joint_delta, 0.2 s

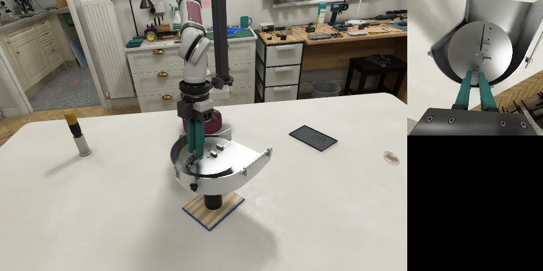R joints -3 29 82 -27 74 32, 467 0 220, 10 -9 -99, 73 68 1, 17. Camera 993 50 613, -83 -4 -56, 1 100 -9

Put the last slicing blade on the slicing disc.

R500502507503488505483
